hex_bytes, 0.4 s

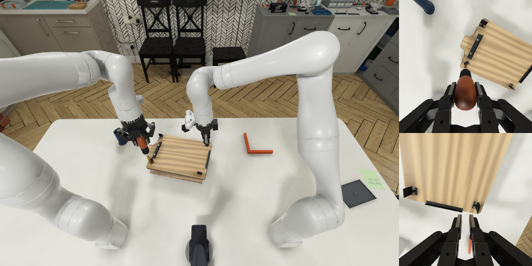R 33 659 497, 11 99 0, -4 0 100, 14. L -225 558 420, 0 100 1, 97 0 23, 34. Camera 1581, 0 77 63, 100 0 0

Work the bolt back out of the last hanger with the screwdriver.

800800800800800800D4F800800800800800800FFF
